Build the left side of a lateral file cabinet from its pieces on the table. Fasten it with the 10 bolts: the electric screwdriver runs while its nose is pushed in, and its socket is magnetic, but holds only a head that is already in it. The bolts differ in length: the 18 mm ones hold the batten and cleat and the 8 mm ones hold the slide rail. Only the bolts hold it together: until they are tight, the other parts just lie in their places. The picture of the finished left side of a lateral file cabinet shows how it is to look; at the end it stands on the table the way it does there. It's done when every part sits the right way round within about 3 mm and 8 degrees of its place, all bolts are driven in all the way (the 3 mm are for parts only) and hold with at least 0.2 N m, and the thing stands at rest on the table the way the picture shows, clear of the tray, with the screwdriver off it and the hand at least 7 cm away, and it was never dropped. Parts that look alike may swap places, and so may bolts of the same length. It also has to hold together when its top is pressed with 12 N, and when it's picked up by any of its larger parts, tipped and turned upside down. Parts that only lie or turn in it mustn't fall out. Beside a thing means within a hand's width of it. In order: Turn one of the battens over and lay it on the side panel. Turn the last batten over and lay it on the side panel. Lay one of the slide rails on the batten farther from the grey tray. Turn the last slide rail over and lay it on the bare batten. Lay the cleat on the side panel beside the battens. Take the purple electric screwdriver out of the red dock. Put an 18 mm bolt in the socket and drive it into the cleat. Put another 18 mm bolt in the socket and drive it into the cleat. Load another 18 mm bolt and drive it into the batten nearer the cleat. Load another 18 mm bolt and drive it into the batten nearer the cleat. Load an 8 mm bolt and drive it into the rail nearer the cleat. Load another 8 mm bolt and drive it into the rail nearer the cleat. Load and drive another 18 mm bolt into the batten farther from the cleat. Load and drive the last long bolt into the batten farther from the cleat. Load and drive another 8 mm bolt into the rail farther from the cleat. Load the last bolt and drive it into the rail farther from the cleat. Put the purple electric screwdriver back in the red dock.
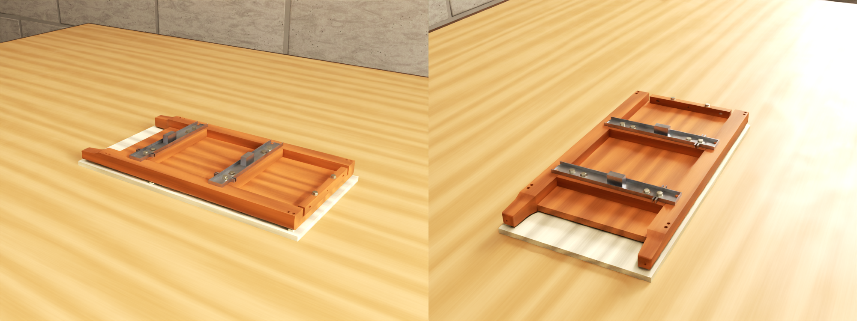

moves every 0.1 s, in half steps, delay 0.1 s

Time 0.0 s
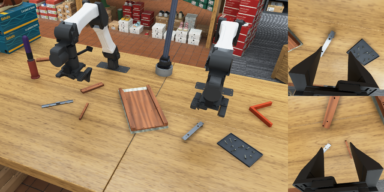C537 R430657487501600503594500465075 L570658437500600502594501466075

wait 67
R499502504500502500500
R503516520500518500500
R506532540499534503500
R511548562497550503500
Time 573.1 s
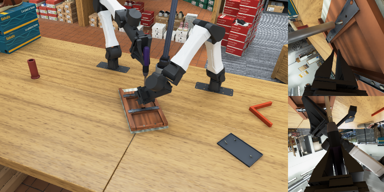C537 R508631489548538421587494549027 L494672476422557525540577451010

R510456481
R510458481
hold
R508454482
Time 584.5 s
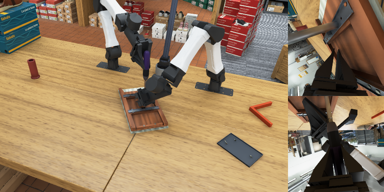C537 R508637489548540422586494550027 L494675476422558525542577451010

hold
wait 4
R456620550541502532500
R468578530529502522500
R484540514515502514500
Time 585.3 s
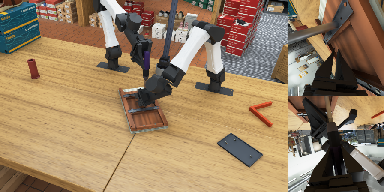C537 R508637489548540422586494550027 L494675476422558525542577451010

R496506499503504503500
R502474489492504494500
R510440480481502488500
R516410473472502480500
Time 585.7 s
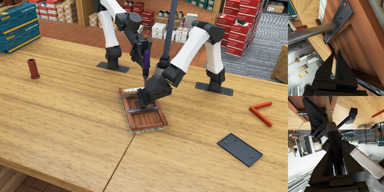C537 R508635489548538421587494549027 L494675476422558525542577451010

R518384468463502475500
R520362467458500471500
R522342467452500468500
R523332469
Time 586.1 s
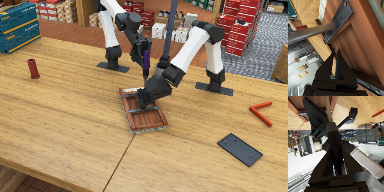C537 R508635488547538420587494549027 L494675476422558525542577451010

R522332471458500471500
R515354478467500478500
R507398491481500488500
R502434499492500494500
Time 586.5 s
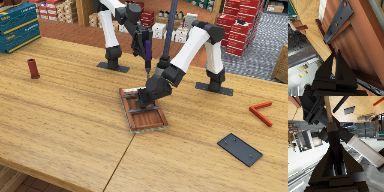C537 R510621486549529418587493549027 L494675476422558525542577451010

R501454502497500499500
R501458497496500499500
hold
R507450489486500490500
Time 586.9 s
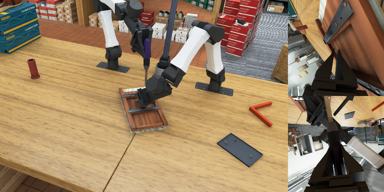C537 R508622488547538421587494549027 L494675476422558525542577451010

hold
hold
R510446488
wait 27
L527554510501496480500
L517534507502498487500
L508508504500500494500
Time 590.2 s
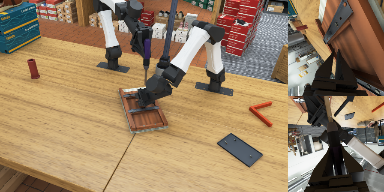C537 R508622488547539421587494549027 L494675476422557525541577451010

L507472495500498494500
L512440479497494492500
L521434441492484488500
L534450405488474485500
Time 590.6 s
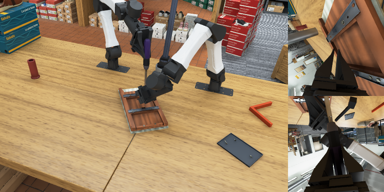C537 R508622488547539421587494549027 L496669474424560524545576453010

L546474390489470483500
R513444483483500487500 L555488393491470480500
R526428472481494481500 L560494400493470479500
R543410459475486473500 L567498402494470477500
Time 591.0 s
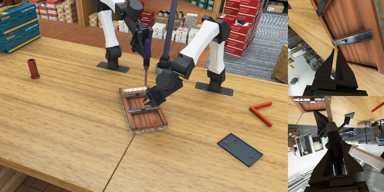C537 R509622488548538421587493549027 L505664453429570504563566459010

R558386443470476464500 L576502405498472475500
R563370433466468459500 L583504411499472475500
R560356430459464457500 L590506419499474475500
R552352432455460459500 L596508425501474474500
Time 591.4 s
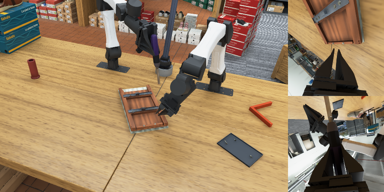C537 R519611478566522428575483564027 L520664435442581489580554472010

R539362437454456466500 L599514433503474473500
R523376441451454471500 L602518442507476472500
R506398451448454480500 L606522452511476471500
R495418462451456488500 L610524458513478472500
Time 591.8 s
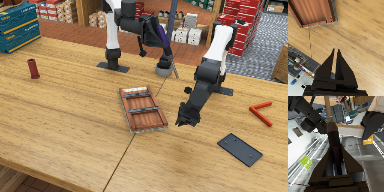C537 R526595465586495450549487586027 L540666422460590483592538488010

R487440475456462495500 L616524467514478474500
R486458484463470496500 L620522474516480473500
R488476491474480499500 L622518484518480472500
R494488496484488502500 L617516490518482472504
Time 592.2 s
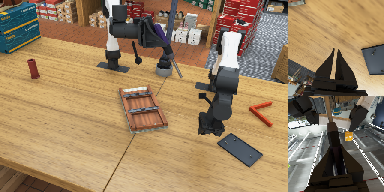C537 R524592460596487474526501597027 L563671416480597488598520506010

R500494500492494501500 L610514499517484477500
R503494501496496499500 L599514503516486479497
R501494497496498499500 L579520506514488485500
R501494497496500499500 L554526504511492490500
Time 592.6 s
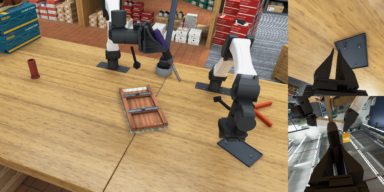C537 R525598459597491480520498598027 L583673415497600498598504518011

R499484498 L530532502506496494500
L511530500
R498472501 L504520501
L504510501502500499500
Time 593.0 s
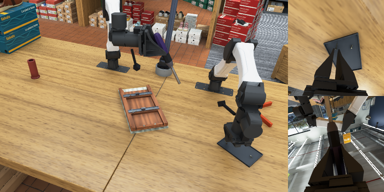C537 R525600459598492480520495598027 L588678415500600501598500521011

hold
R501470502486500497500
hold
hold
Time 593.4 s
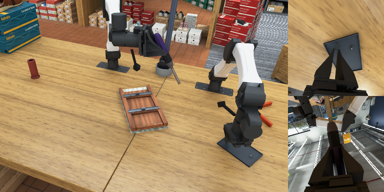C537 R525601459598492480520494598027 L588678415500600501598500521011

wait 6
L502510499
L502512495
L504514494
L502514495
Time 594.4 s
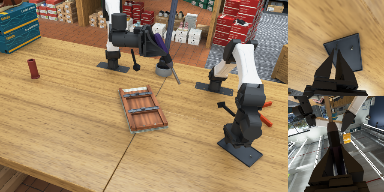C537 R525601459598492480520494598027 L588679415500600501598500521011

L501514497
L502514499
L505514502
hold
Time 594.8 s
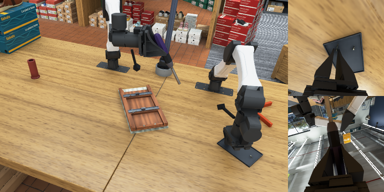C537 R525601459598492480520494598027 L588681414500600501598500521011

hold
L503508501
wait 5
L503508501502502499496
hold
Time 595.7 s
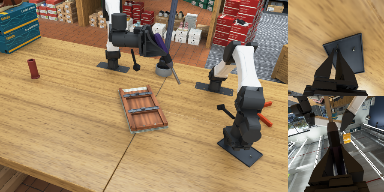C537 R525601459598492480520494598027 L588682415500600501598500521010

hold
hold
L502506499502500499497
L500492500500506500500
L498474501500516500500
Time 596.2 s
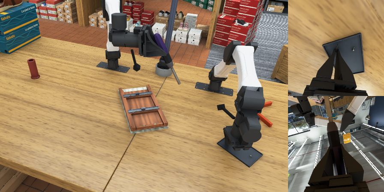C537 R525601459598492480520494598027 L588682415500600501598500521006

L503476501500542500507
L502484499498570501500
L500494500498586501500
L500496500500590500500
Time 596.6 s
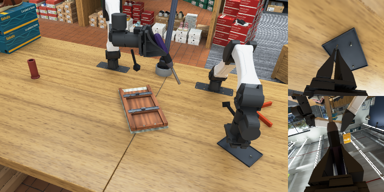C537 R525601459598492480520494598027 L589679415500600502600500494006

L503498501500592500500
L503498501500592500500
L503498501498590501500
L502498499498590501500
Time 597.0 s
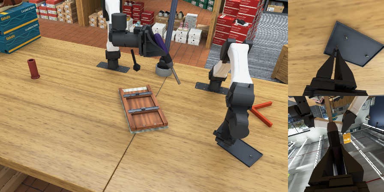C537 R525601459598492480520494598027 L589679415501600502577501436006

L504496501497586499500
L503496501499582498500
L503496501500570500500
L502498499500558500500
